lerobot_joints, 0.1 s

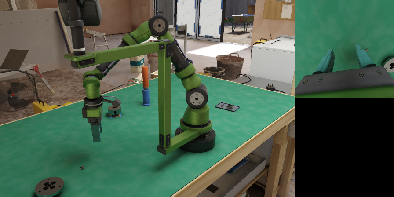R joints -38 26 26 106 -30 60 1, 209 346 94, 0 0 -100, -80 60 0, 60. Camera -605 806 596, 69 -62 -37, -67 -74 -3
{"j1.pos": -37.6, "j2.pos": 25.5, "j3.pos": 26.2, "j4.pos": 106.4, "j5.pos": -30.2, "j6.pos": 60.2, "j7.pos": 1.4, "grip.pos": 64}

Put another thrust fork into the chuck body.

{"j1.pos": -43.4, "j2.pos": 30.5, "j3.pos": 26.7, "j4.pos": 99.1, "j5.pos": -33.6, "j6.pos": 63.9, "j7.pos": 2.4, "grip.pos": 63}
